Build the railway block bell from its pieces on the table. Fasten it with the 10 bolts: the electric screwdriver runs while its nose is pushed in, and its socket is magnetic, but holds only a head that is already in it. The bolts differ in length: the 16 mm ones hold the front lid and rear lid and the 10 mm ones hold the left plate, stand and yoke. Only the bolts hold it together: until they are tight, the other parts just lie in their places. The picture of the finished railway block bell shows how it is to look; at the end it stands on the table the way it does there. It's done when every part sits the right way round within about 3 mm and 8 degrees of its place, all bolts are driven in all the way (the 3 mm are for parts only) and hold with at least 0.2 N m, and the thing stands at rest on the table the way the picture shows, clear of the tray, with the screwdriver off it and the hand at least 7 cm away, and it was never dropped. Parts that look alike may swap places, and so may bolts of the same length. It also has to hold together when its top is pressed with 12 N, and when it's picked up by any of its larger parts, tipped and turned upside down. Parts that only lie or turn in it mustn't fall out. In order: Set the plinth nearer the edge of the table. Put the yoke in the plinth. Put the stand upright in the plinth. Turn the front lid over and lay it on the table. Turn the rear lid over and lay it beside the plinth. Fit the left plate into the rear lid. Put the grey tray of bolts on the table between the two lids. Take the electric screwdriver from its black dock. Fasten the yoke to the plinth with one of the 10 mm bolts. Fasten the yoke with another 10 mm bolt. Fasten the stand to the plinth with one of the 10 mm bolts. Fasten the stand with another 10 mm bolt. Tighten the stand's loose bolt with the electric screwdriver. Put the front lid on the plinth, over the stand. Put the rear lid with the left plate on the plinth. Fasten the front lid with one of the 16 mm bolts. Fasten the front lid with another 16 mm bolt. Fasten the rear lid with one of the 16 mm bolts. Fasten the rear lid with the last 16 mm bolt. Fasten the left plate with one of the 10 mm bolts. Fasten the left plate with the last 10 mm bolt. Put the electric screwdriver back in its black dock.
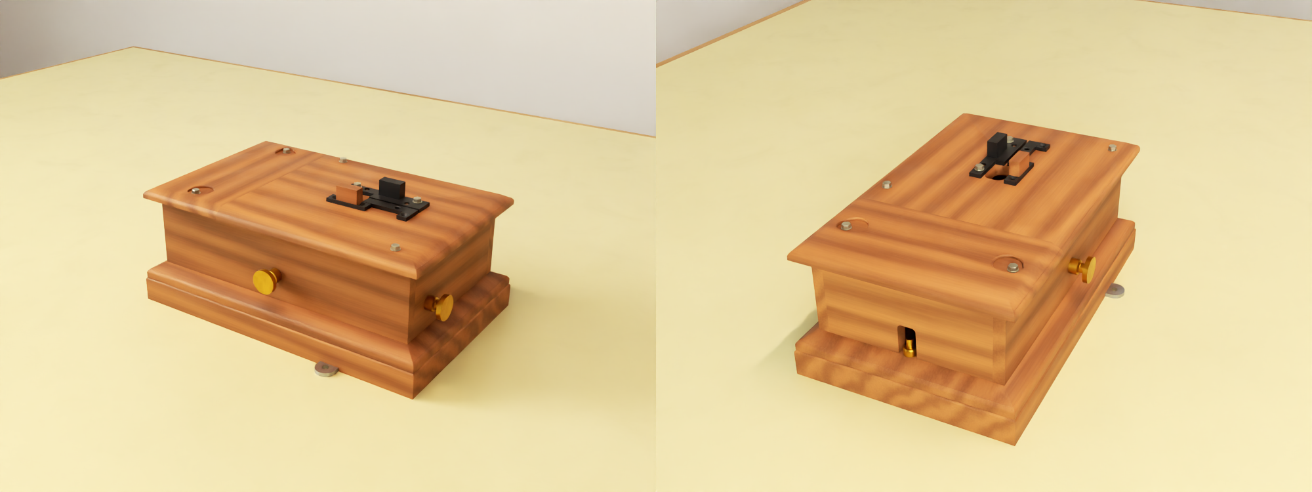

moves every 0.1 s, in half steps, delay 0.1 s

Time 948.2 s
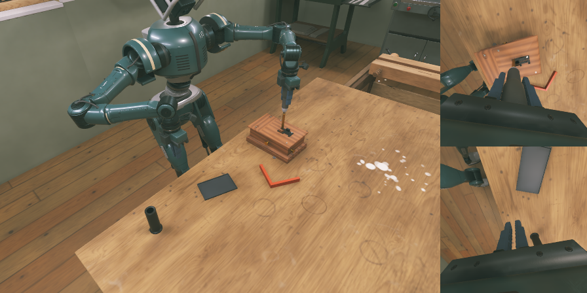C540 R449680448501600500572499431009e374631454 L563666516499600500528500404035e566618591

L500432500
L498430499
L500432500
L500434500
L498432499e494458495
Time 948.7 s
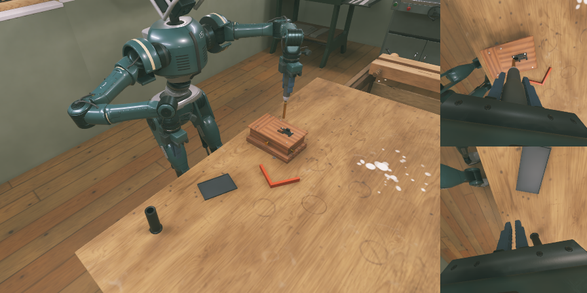C540 R449680448501600500572499431009e374631454 L563650516499600500528500404035e566611590

L496432498e491448496
L485436495e489444495
L471442491e487446490
L457456487
L446474484
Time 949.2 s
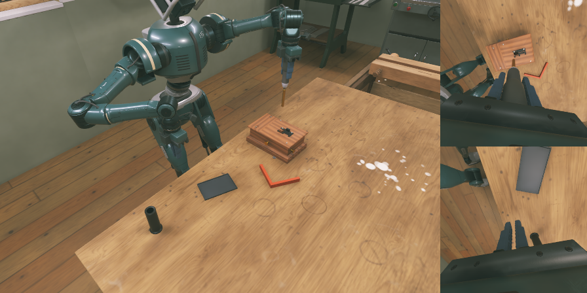C540 R449680448501600500572499431009e374631454 L557633514500600500528500404035e563597587

L430488479
L421494475
L415496475
L415498475
L427498478
